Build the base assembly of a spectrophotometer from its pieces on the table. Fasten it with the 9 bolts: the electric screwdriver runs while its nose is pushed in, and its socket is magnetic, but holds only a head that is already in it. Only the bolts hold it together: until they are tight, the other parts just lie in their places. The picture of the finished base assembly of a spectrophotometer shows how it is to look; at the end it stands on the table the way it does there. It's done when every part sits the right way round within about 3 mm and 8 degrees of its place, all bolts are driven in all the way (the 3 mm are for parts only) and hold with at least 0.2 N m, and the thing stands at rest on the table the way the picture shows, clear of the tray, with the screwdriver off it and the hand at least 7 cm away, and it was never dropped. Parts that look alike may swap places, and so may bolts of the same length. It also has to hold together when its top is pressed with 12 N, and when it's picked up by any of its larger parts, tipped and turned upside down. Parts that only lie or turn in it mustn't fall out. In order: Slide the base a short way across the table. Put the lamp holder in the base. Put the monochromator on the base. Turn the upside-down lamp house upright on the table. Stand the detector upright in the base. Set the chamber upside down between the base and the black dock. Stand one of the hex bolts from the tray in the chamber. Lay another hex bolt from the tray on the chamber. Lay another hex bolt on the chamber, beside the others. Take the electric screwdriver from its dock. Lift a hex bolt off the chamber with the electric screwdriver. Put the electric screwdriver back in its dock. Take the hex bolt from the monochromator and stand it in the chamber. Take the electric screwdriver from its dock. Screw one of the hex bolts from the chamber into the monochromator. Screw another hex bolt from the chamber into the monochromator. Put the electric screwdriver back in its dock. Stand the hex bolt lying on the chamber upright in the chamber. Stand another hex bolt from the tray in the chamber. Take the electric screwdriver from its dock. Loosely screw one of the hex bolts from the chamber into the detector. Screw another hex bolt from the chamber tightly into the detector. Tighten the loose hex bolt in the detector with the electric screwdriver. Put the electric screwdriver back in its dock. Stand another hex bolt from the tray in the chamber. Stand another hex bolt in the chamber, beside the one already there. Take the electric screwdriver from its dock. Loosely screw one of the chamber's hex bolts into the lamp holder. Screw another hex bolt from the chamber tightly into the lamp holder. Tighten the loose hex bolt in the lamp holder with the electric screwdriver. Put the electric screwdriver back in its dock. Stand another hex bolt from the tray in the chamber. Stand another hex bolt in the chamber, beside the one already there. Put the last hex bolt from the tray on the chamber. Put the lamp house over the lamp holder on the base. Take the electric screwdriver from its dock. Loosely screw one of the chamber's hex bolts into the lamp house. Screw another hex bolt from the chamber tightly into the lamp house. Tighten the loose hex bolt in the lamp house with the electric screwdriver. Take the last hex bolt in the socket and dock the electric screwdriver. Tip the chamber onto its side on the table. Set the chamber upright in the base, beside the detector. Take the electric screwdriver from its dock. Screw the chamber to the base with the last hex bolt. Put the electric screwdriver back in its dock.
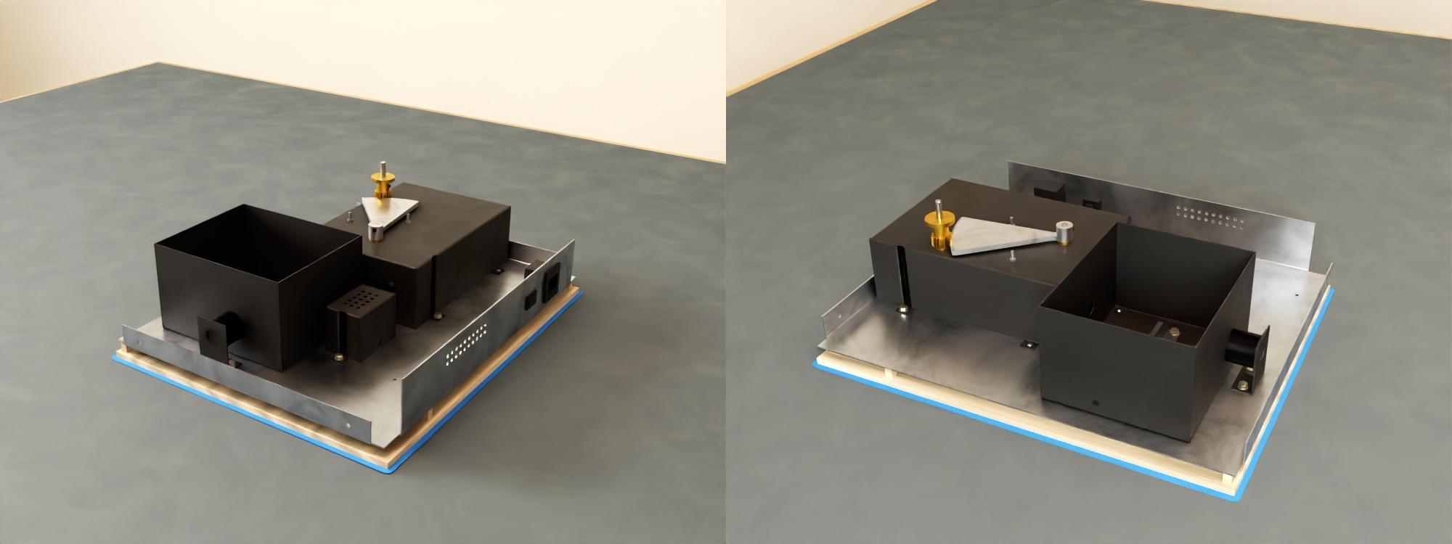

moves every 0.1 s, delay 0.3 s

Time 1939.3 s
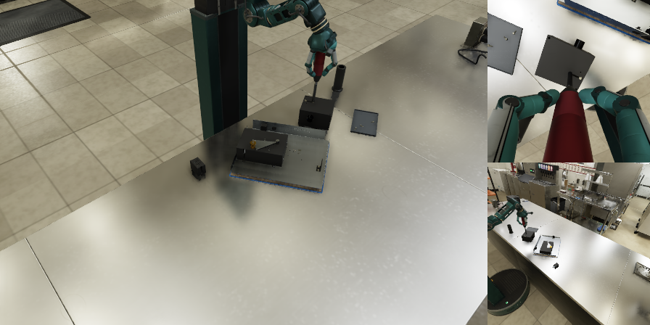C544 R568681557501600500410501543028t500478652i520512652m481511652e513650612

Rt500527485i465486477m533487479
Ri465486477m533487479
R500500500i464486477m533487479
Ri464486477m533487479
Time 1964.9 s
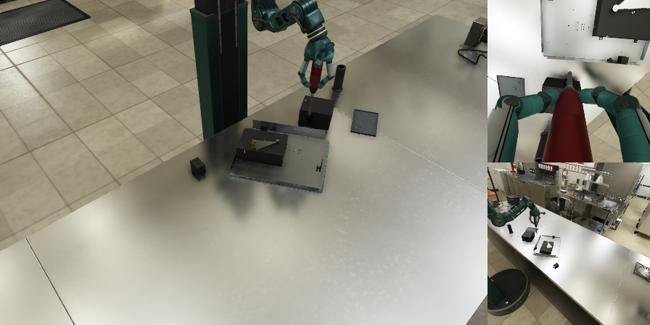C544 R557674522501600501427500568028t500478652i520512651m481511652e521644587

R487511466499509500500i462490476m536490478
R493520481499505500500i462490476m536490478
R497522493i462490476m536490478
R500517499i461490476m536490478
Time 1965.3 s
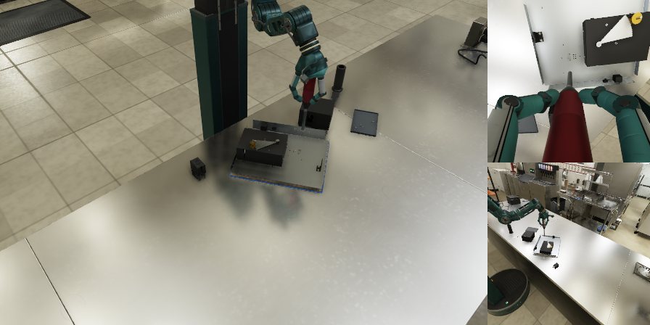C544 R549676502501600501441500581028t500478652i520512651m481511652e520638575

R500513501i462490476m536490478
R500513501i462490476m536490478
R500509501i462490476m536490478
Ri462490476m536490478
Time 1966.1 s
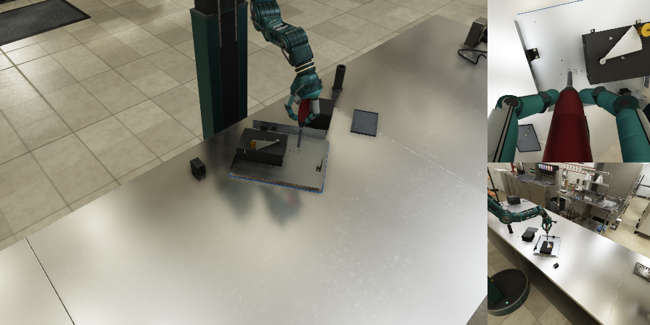C544 R548688499501600500443500582028t500478652i520512651m481511652e520639576

Ri462490476m536490478
Ri462490476m536490478
Ri462490476m536490478
Ri462490476m536490478
R500499501i462490476m536490478
Ri462490476m536490478
Ri462490476m536490478
Ri462490476m536490478
Ri462490476m536490478
Ri462490476m536490478
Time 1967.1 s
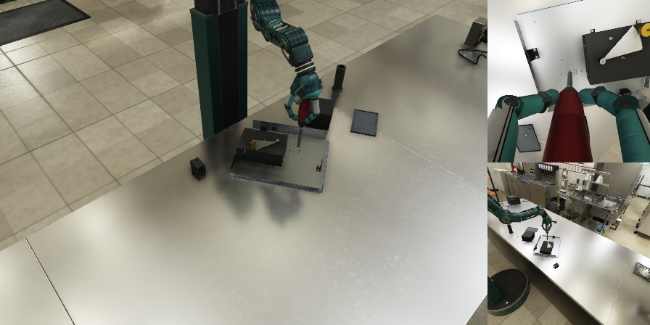C544 R548688499501600500443500582028t500478652i520512651m481511652e520639576

Ri462490476m536490478
Ri462490476m536490478
Ri462490476m536490478
Ri462490476m536490478
Ri462490476m536489478
Ri462490476m536489478
Ri462490476m536490478
Ri462490476m536490478
Ri462490476m536490478
Ri462490476m536490478
Ri462490476m536490478
Ri462490476m536490478
Ri462490476m536490478
Ri462490476m536490478
Ri462490476m536490478
Ri462490476m536490478
Ri462490476m536490478
Ri462490476m536490478
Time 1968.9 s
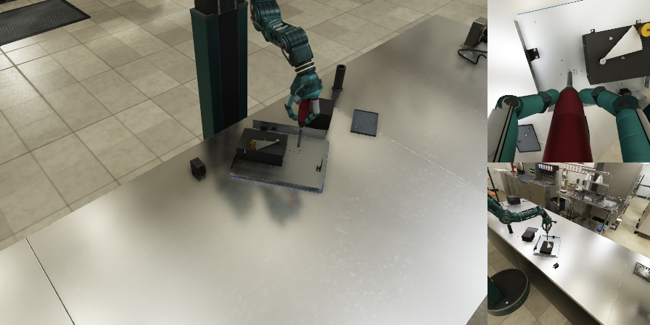C544 R548688499501600500443500582028t500478652i520512651m481511652e520639576

Ri462490476m536490478
Ri462490476m536490478
Ri462491476m536490478
Ri462491476m536490478
Ri461490476m536490478
Ri461490476m536490478
Ri462491476m536490478
Ri462491476m536490478
Ri462491476m536490478
Ri461490476m536490478
Ri461490476m536490478
Ri462491476m536490478
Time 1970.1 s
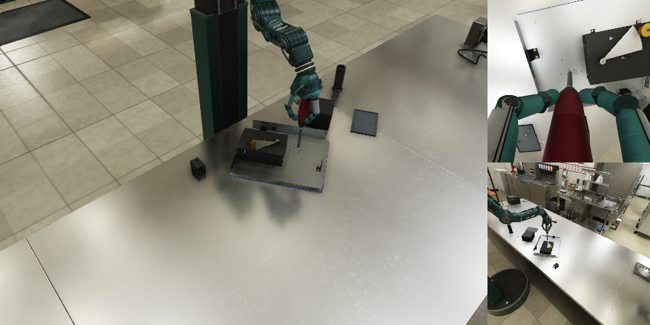C544 R548688499501600500443500582028t500478652i520512651m481511652e520639576

Ri462491476m536490478
Ri462491476m536490478
Ri461490476m536490478
Ri461490476m536490478
Ri462491476m536490478
Ri462491476m536490478
Ri462491476m536490478
Ri462490476m536490478
Ri461490476m536490478
Ri462491476m536490478
Ri462491476m536490478
Ri462491476m536490478
Ri462490476m536490478
Ri462491476m536490478
Ri462491476m536490478
Ri462491476m536490478
Ri462491476m536490478
Ri462491476m536490478
Ri462491476m536490478
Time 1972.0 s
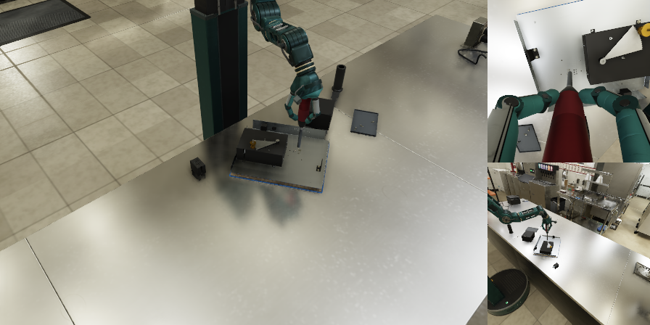C544 R548688499501600500443500582028t500478652i520512651m481511652e520639576

Ri462491476m536490478
Ri462491476m536490478
Ri462491476m536490478
Ri462491476m536490478
Ri462491476m536490478
Ri462491476m536490478
Ri462491476m536490478
Rt500525486i462491476m536490478
Ri462491476m536490478
Ri462491476m536490478
Ri462491476m536490478
Ri462491476m536490478
Ri462491477m536490478
Ri462491477m536490478
Ri462491476m536490478
Ri462491476m536490478
Ri462491476m536490478
Ri462491477m536490478
Ri462491477m536490478
Ri462491476m536490478
Ri462491476m536490478
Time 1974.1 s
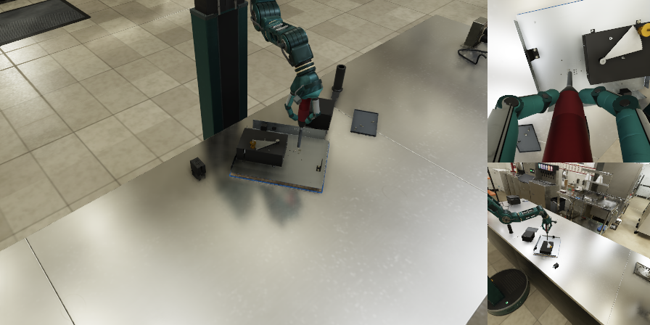C544 R548688499501600500443500582028t500478652i520512651m481511652e520639576

Ri462491476m536490478
Ri462491477m536490478
Ri462491477m536490478
Ri462491477m536490478
Ri462491476m536490478
Ri462491476m536490478
Ri462491477m536490478
Ri462491477m536490478
Ri462491477m536490478
Ri462491476m536490478
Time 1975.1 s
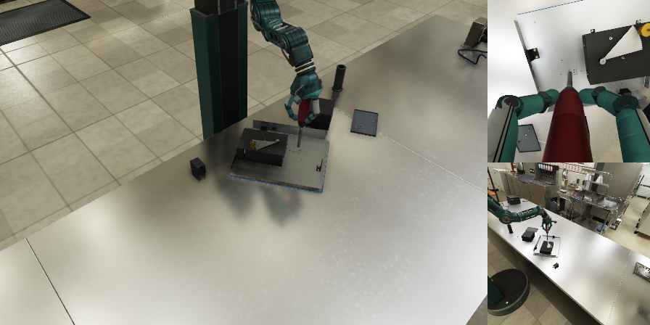C544 R548688499501600500443500582028t500478652i520512651m481511652e520639576

Ri462491476m536490478
Ri462491477m536490478
Ri462491477m536490478
Ri462491477m536490478
Ri462491477m536490478
Ri462491477m536490478
Ri462491477m536490478
Ri462491477m536490478
Ri462491477m536490478
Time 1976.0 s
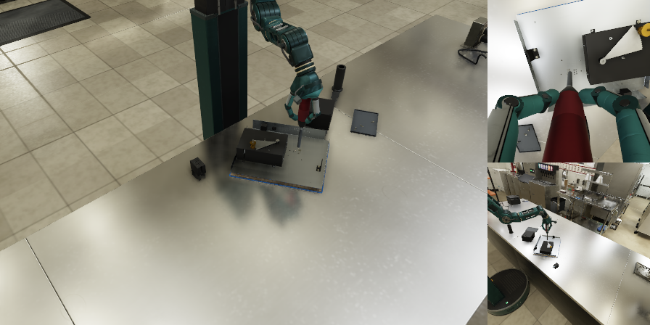C544 R548688499501600500443500582028t500478652i520512651m481511652e520639576

Ri462491477m536490478
Ri462491477m536490478
Ri462491477m536490478
Ri462491477m536490478
Ri462491477m536490478
Ri462491477m536490478
Ri462491477m536490478
Ri462491477m536490478
Ri462491477m536490478
Ri462491477m536490478
Ri462491477m536490478
Ri462491477m536490478
Ri462491477m536490478
Ri462491477m536490478
Ri462491477m536490478
Ri462491477m536490478
Ri462491477m536490478
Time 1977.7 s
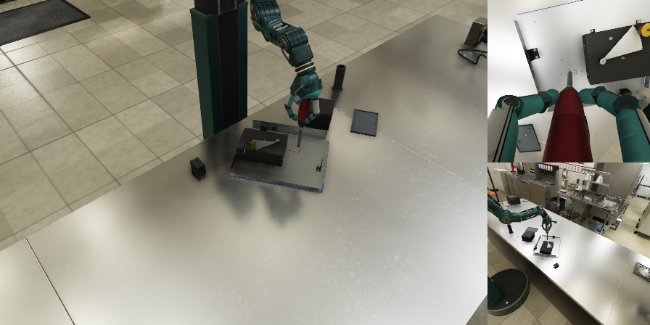C544 R548688499501600500443500582028t500478652i520512651m481511652e520639576

Ri462491477m536490478
Ri462491477m536490478
Ri462491477m536490478
Ri462491477m536490478
Ri462491477m536490478
Ri462491477m536490478
Ri462491477m536490478
Ri462491477m536490478
Ri462491477m536490478
Ri462491477m536490478
Ri462491477m536490478
Ri462491477m536490478
Ri462491477m536490478
Ri462491477m536490478
Ri462491477m536490478
Ri462491477m536490478
Ri462491477m536490478
R501500500i462491477m536490478
R505505498499500499500i462491477m536490478
R508508498i462491477m536490478
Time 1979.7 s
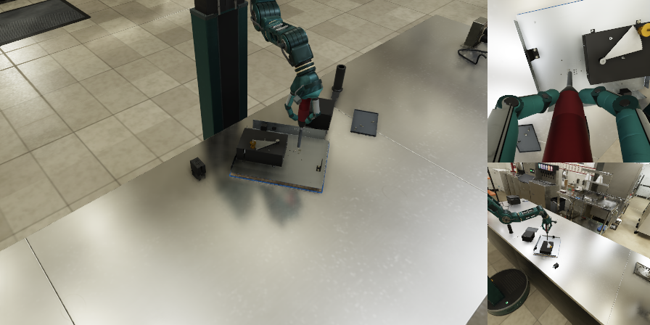C544 R548688499501600500443500582028t500478652i520512651m481511652e520639576

R506508499i462491477m536490478
R503505499i462491477m536490478
R501504500i462491477m536490478
R500502501i462491477m536490478
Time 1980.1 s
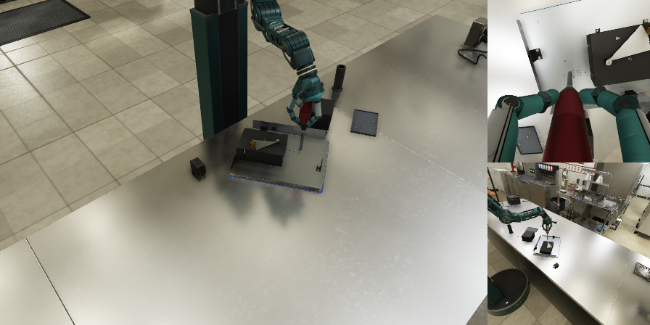C544 R550691498502600500443501582028t500478652i520512651m481511652e521639576

Ri462491477m536490478
Ri462491477m536490478
R500499500i462491477m536490478
Ri462491477m536490478
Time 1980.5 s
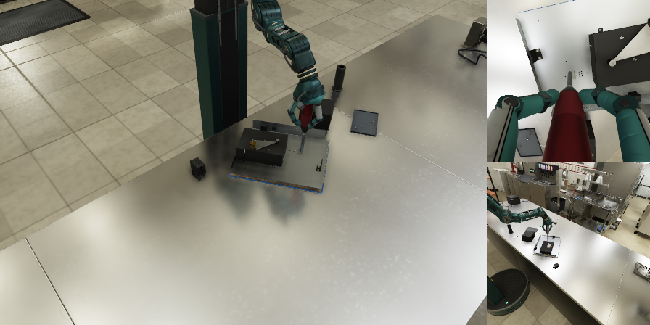C544 R550693498502600499443501582028t500478652i520512651m481511652e521639576

Ri462491477m536490478
Ri462491477m536490478
Ri462491477m536490478
Ri462491477m536490478
Ri462491477m536490478
R500499501500501499500i462491477m536490478
Ri462491477m536490478
Ri462491477m536490478
Ri462491477m536490478
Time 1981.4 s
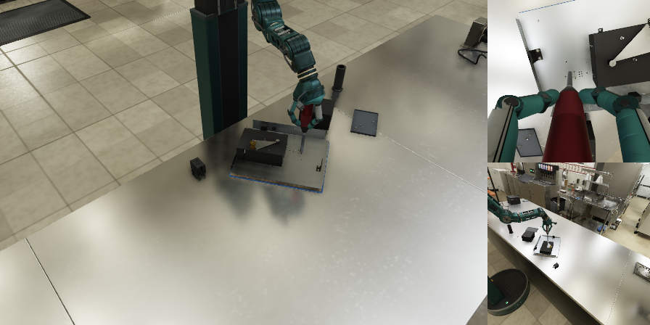C544 R551693498502600499443502582028t500478652i520512651m481511652e521639576

Ri462491477m536490478
Ri462491477m536490478
Ri462491477m536490478
Ri462491477m536490478
Ri462491477m536490478
R500500500i462491477m536490478
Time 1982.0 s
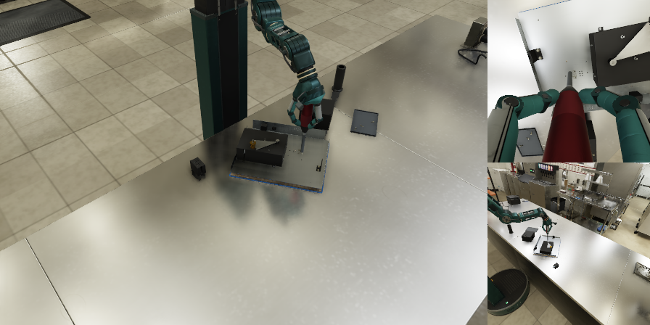C544 R550693498503600499444502583028t500478652i520512651m481511652e520639576

R500501499i462491477m536490478
R500501499i462491477m536490478
R500501500i462491477m536490478
R500502501i462491478m536490479
Ri462491478m535490479
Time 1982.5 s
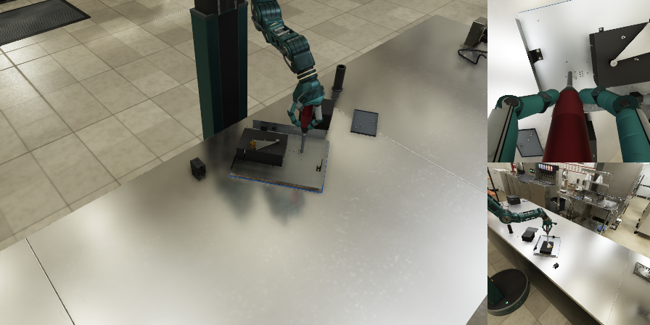C544 R551694497503600499444502583028t500478652i520512651m481511652e521639576

Ri462491478m535490479
Ri462491478m536490479
R500501501500499500500i462491478m536490479
Ri462491478m536490479
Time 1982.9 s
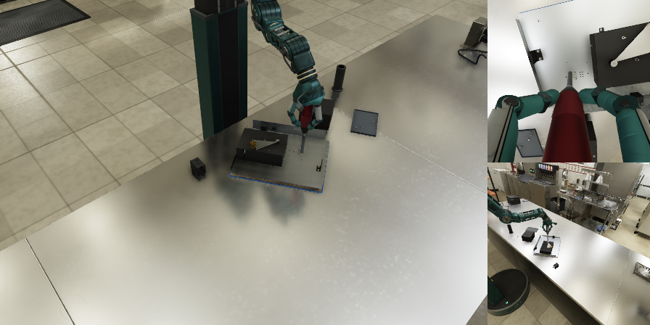C544 R551694498503600499444502583028t500478652i520512651m481511652e521639576

Ri462491478m535490479
Ri462491478m535490479
Ri462491478m536490479
R500499500i462491478m536490479
Ri462491478m536490479
Ri462491477m536490479
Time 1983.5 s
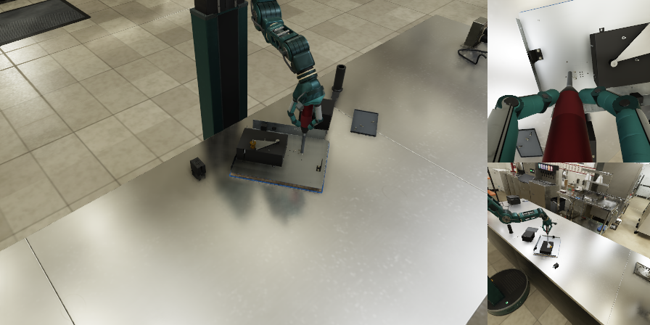C544 R551694498503600499443502582028t500478652i520512651m481511652e520639576

R500500499i462491477m535490479
Ri462491477m535490479
R500501500i462491478m535490479
Ri462491478m535490479
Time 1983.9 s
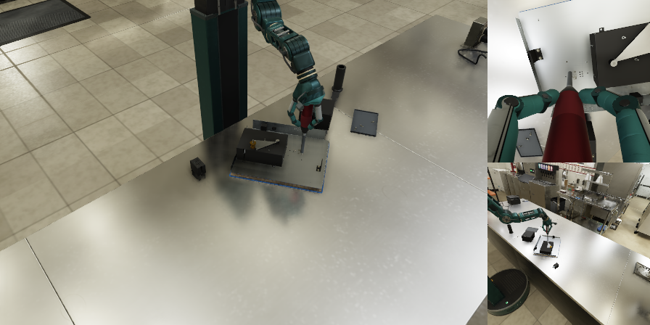C544 R551694498503600499443502582028t500478652i520512651m481511652e520639576

Ri462491478m535490479
Ri462491478m535490479
Ri462491478m535490479
Ri462491478m535490479
Ri462491478m535490479
Ri462491478m535490479
Ri462491478m535490479
Ri462491478m535490479
Ri462491478m535490479
Ri462491478m535490479
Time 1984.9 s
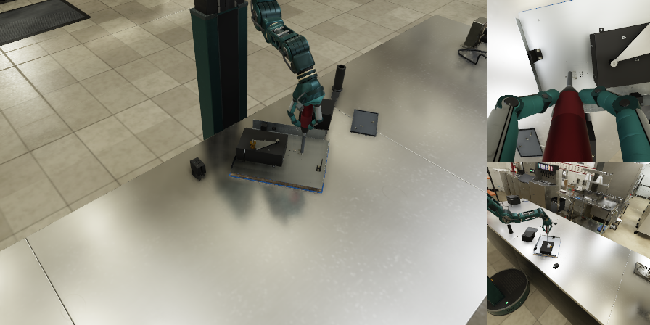C544 R550694498503600499443502582028t500478652i520512651m481511652e520639576

Ri462491478m535490479
Ri462491478m535490479
Ri462491478m535490479
Ri462491478m535490479
Ri462491478m535490479
Ri462491478m535490479
Ri462491478m535490479
Ri462491478m535490479
Ri462491478m535490479
Ri462491478m535490479
Ri462491478m535490479
Ri462491478m535490479
Ri462491478m535490479
Ri462491478m535490479
Ri462491478m535490479
Ri462491478m535490479
Ri462491478m535490479
Ri462491478m535490479
Ri462491478m535490479
Ri462491478m535490479
Ri462491478m535490479
Ri462491478m535490479
Ri462491478m535490479
Ri462491478m535490479
Ri462491478m535490479
Ri462491478m535490479
Ri462491478m535490479
Ri462491478m535490479
Ri462491478m535490479
Ri462491478m535490479
Ri462491478m535490479
Ri462491478m535490479
Ri462491478m535490479
Ri462491478m535490479
Ri462491478m535490479
Ri462491478m535490479
Ri462491478m535490479
Ri462491478m535490479
Ri462491478m535490479
Ri462491478m535490479
Ri462491478m535490479
Ri462491478m535490479
Ri462491478m535490479
Ri462491478m535490479
Ri462491478m535490479
Ri462491478m535490479
Ri462491478m535490479
Ri462491478m535490479
Ri462491478m535490479
Ri462491478m535490479
Ri462491478m535490479
Ri462491478m535490479
Ri462491478m535490479
Ri462491478m535490479
Ri462491478m535490479
Ri462491478m535490479
Ri462491478m536490479
Ri462491478m535490479
Ri462491478m535490479
Ri462491478m535490479
Ri462491478m535490479
Ri462491478m535490479
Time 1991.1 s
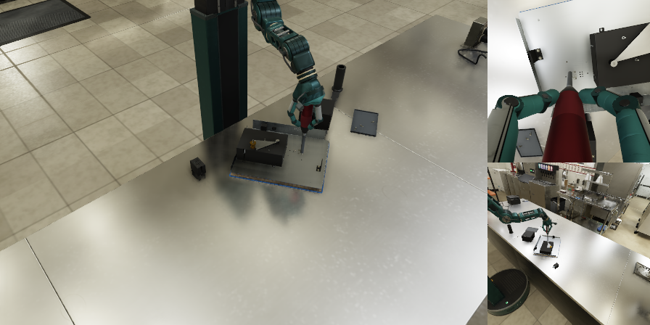C544 R550694498503600499443502582028t500478652i520512651m481511652e520639576

Ri462491478m535490479
Ri462491478m536490479
Ri462491478m536490479
Ri462491478m535490479
Ri462491478m535490479
Ri462491478m535490479
Ri462491478m535490479
Ri462491478m535490479
Ri462491478m535490479
Ri462491478m536490479
Ri462491478m535490479
Ri462491478m535490479
Ri462491478m535490479
Ri462491478m535490479
Ri462491478m535490479
Ri462491478m535490479
Ri462491478m536490479
Ri462491478m536490479
Ri462491478m535490479
Ri462491478m535490479
R500500500i462491478m535490479
R500497500i462491478m535490479
R500494500i462491478m536490479
R498493500i462491478m536490479
R495495501i462491478m536490479
R494498503i462491477m535490478
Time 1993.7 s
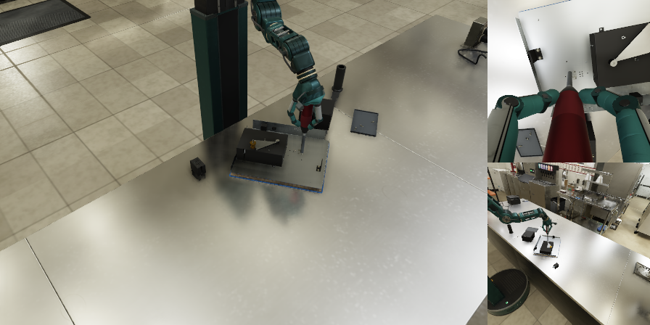C544 R550694498502600500443502582028t500478652i520512652m481511652e520639576

R495500502i462491477m535490478
R497501501i462491478m535490479
Ri462491478m535490479
Ri462491478m536490479
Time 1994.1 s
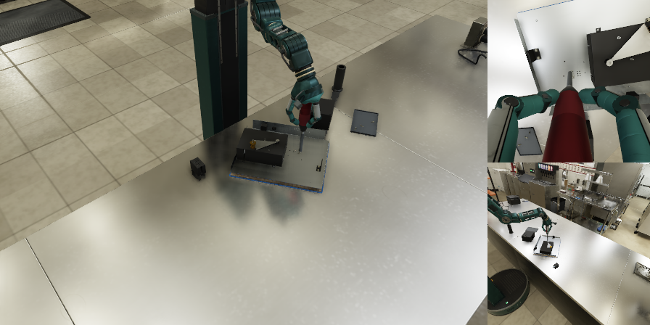C544 R549693499503600499443502582028t500478652i520512651m481511652e519640577

Ri462491477m536490478
Ri462491477m536490478
Ri462491478m535490479
Ri462491478m535490479
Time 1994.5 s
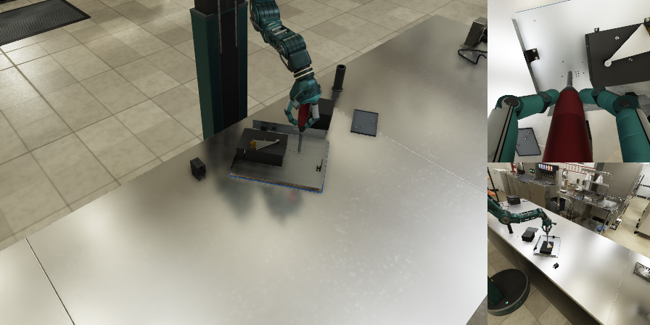C544 R548693499503600499443502582028t500478652i520512652m481511652e519640577

Ri462491478m535490479
Ri462491477m536490478
R499500500i462491477m536490478
R499501501i462491478m535490479
R500501501i462491478m535490479
Ri462491477m535490478
Ri462491477m535490478
R500499500i462491478m535490479
Ri462491478m535490479
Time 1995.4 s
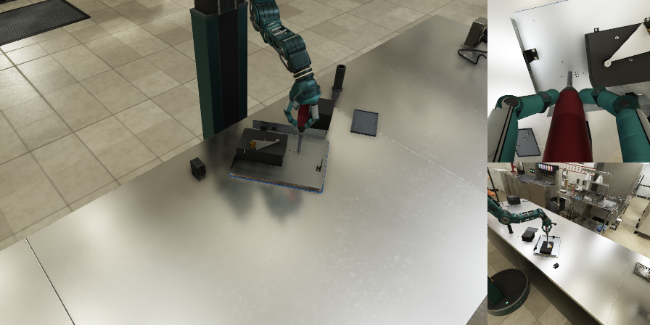C544 R548694499503600499443502582028t500478652i520512652m481511652e519640578

Ri462491478m535490479
Ri462491478m535490479
Ri462491477m535490478
Ri462491477m535490478
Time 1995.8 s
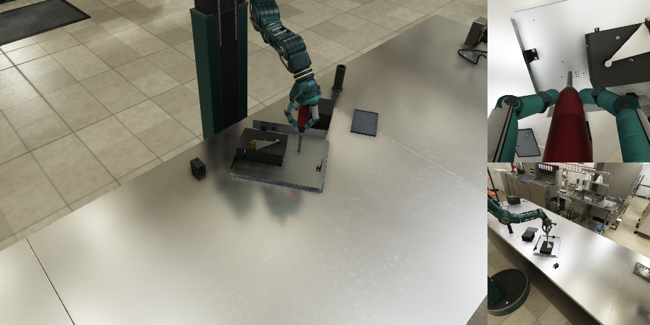C544 R548694499503600499443502582028t500478652i520512651m481511652e519640577

Ri462491478m535490479
Ri462491478m535490479
Ri462491478m535490479
Ri462491478m535490479
Ri462491478m535490479
Ri462491478m535490479
Ri462491478m535490479
Ri462491478m535490479
Ri462491478m535490479
Ri462491478m535490479
Ri462491478m535490479
Ri462491478m535490479
Ri462491478m535490479
Ri462491478m535490479
Ri462491478m535490479
Ri462491478m535490479
Ri462491478m535490479
Ri462491478m535490479
Ri462491478m535490479
Ri462491478m535490479
Ri462491478m535490479
Ri462491478m535490479
Ri462491478m535490479
Ri462491478m535490479
Ri462491478m535490479
Ri462491478m535490479
Ri462491478m535490479
Ri462491478m535490479
Ri462491478m535490479
Ri462491478m535490479
Ri462491478m535490479
Ri462491478m535490479
Ri462491478m535490479
Ri462491478m535490479
Ri462491478m535490479
Ri462491478m535490479
Ri462491478m535490479
Ri462491478m535490479
Ri462491478m535490479
Ri462491478m535490479
Ri462491478m535490479
Ri462491478m535490479
Ri462491478m535490479
Ri462491478m535490479
Ri462491478m535490479
Ri462491478m535490479
Ri462491478m535490479
Ri462491478m535490479
Ri462491478m535490479
Ri462491478m535490479
Ri462491478m535490479
Ri462491478m535490479
Ri462491478m535490479
Ri462491478m535490479
Ri462491478m535490479
Ri462491478m535490479
Ri462491478m535490479
Ri462491478m535490479
Ri462491478m535490479
Ri462491478m535490479
Ri462491478m535490479
Ri462491478m535490479
Ri462491478m535490479
Ri462491478m535490479
Ri462491478m535490479
Ri462491478m535490479
Ri462491478m535490479
Ri462491478m535490479
Ri462491478m535490479
Ri462491478m535490479
Ri462491478m535490479
Ri462491478m535490479
R500499500i462491478m535490479
R499499500i462491478m535490479
R498499501i462491478m535490479
Ri462491478m535490479
Ri462491478m535490479
Ri462491478m535490479
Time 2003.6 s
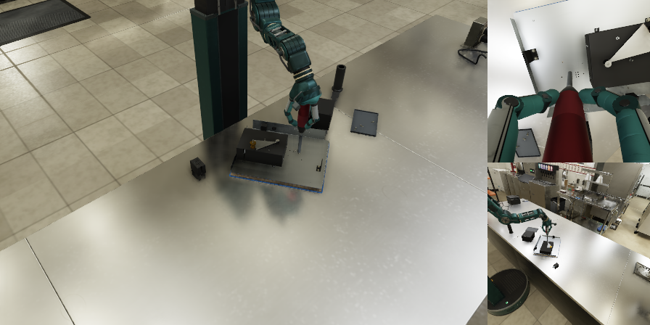C544 R548694499503600499443502582028t500478652i520512652m481511652e519640578

Ri462491478m535490479
Ri462491478m535490479
Ri462491478m535490479
Ri462491478m535490479
Ri462491478m535490479
R500500501i462491478m535490479
R500501501i462491478m535490479
R500501501i462491478m535490479
Ri462492478m535490479
Ri462491478m535490479
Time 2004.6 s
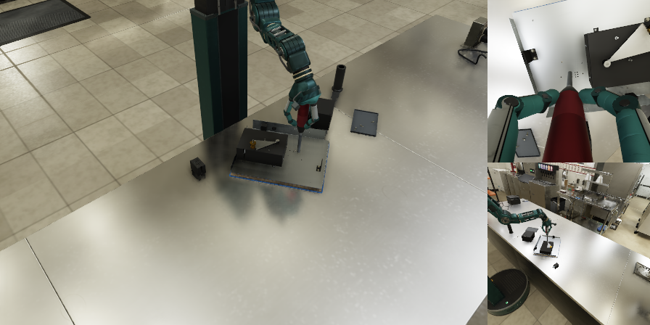C544 R548694499503600499443502582028t500478652i520512652m481511652e519640578

Ri462491478m535490479
Ri462491478m535490479
R500500500i462492478m535490479
Ri462492478m535490479
Ri462491478m535490479
Ri462491478m535490479
Ri462491478m535490479
Ri462492478m535490479
R500498501i462492478m535490479
R499497501i462491478m535490479
Ri462491478m535490479
Ri462491477m535490478
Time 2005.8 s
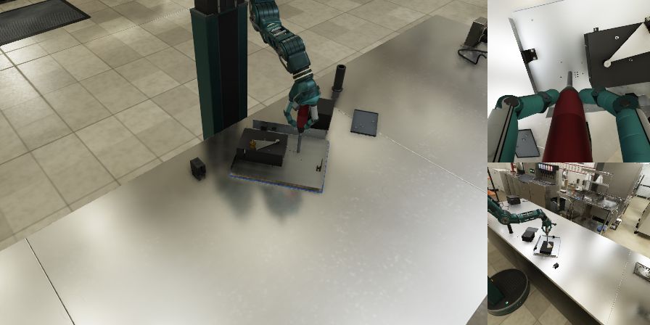C544 R548695499503600499443502582028t500478652i520512652m481511652e519640578

Ri462491478m535490479
Ri462491478m535490479
Ri462491478m535490479
Ri462491478m535490479
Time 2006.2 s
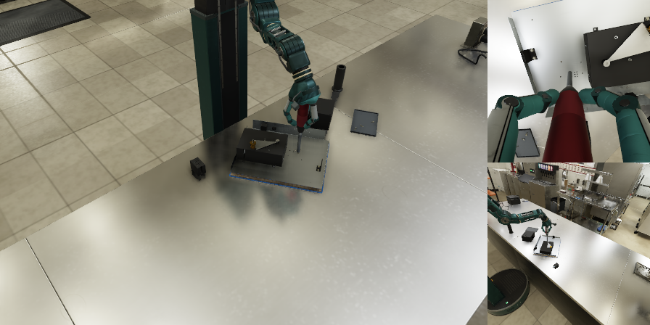C544 R547694499503600499443502582028t500478652i520512651m481511652e519640578

Ri462491478m535490479
R500499500i462491478m535490479
R500500499i462491478m535490479
R499501499i462491478m535490479
R499500500i462491478m535490479
Ri462491478m535490479
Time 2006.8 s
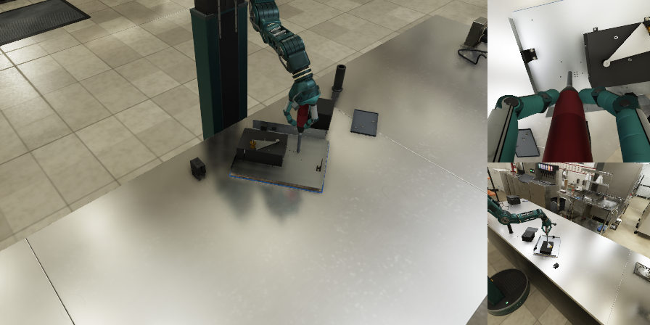C544 R547694499503600499443502582028t500478652i520512652m481511652e519640578

R500500501i462491477m535490479
Ri462491478m535490479
Ri462491478m535490479
R500500500500501501500i462491478m535490479
Ri462491478m535490479
Ri462491478m535490479
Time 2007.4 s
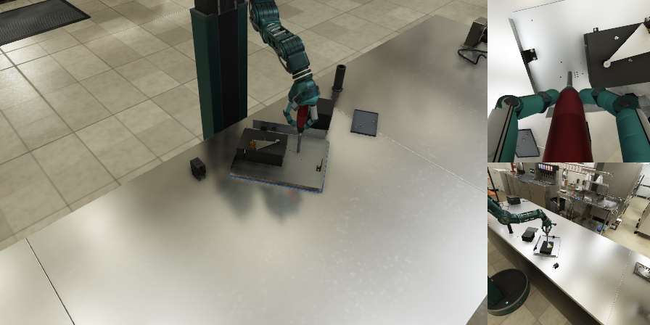C544 R547695499503600499443502582028t500478652i520512652m481511652e519640578

Ri462491478m535490479
Ri462491478m535490479
Ri462491478m535490479
Ri462491477m535490479
R500498500i462491477m535490479
R500497500i462491478m535490479
Ri462491477m535490479
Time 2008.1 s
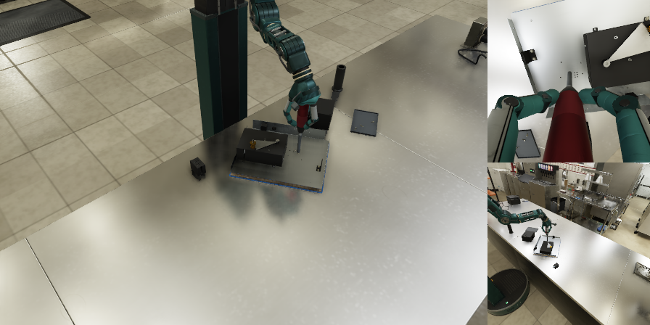C544 R547695499502600499444502583028t500478652i520512651m481511652e519640578

Ri462491478m535490479
Ri462491478m535490479
Ri462491478m535490479
Ri462491478m535490479
